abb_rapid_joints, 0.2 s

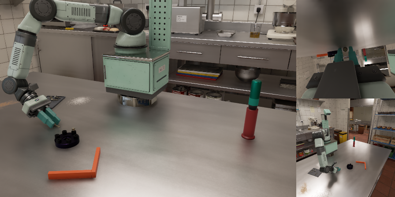R joints 44 76 8 84 36 65 21, 401 -162 18, 0 82 -57, -100 0 0, 22. Camera 1084 568 480, -84 -40 -36, -42 91 0
MoveAbsJ [43.7,75.8,7.8,84.4,36.0,65.2,21.4], vmax, fine, tool0;
g_MoveTo 21.6;

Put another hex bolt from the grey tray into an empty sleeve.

MoveAbsJ [43.7,75.9,7.8,84.4,36.1,64.9,21.3], vmax, fine, tool0;
